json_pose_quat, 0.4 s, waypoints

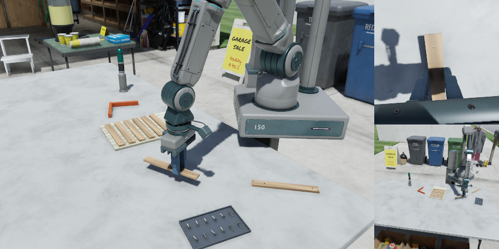R 354 -322 47, 0 0 -100, 89 -46 0, 22. Base. Camera 1093 -254 556, -89 -5 -44, -6 100 0
{"arm": {"position": [0.354, -0.322, 0.047], "rotation": [0.001, 0.854, 0.520, 0.000], "gripper": 0.022}, "base": [0.000, 0.000, 0.000]}

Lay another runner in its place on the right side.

{"arm": {"position": [0.200, -0.371, 0.061], "rotation": [0.001, 0.906, 0.424, -0.001], "gripper": 0.000}}
